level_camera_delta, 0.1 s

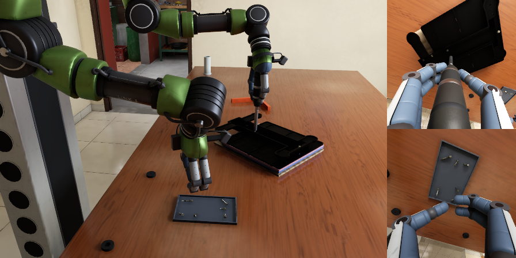R -7 430 616, 0 100 0, 33 0 -94, 10, tips 0 -14 129, 12 13 131, -12 13 131. L 201 347 967, 0 100 0, 16 0 -99, 20, tips 0 19 145, 12 -17 146, -12 -19 146. Base. Camera 511, -1 42 91, 100 2 0

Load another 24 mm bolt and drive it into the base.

R500500500500500500501t500500500i500500500m500500500 L500499500500500500486t500469483i500522491m500526488 B500500500
